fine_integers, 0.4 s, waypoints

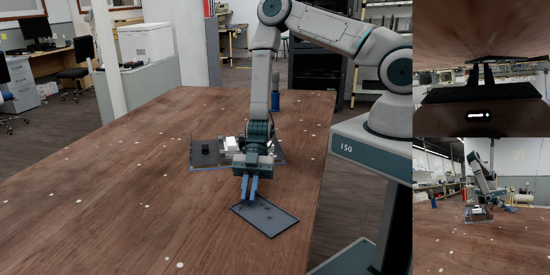R 446 -146 23, 66 58 -47, -66 75 0, 11. Base. Camera 864 394 497, -45 -80 -40, -85 52 -7
44587,-14584,2259,-7381,19541,4412,1135,0,0,0

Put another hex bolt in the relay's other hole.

44536,-14512,1644,-7397,19535,4431,1135,-1,-9,2
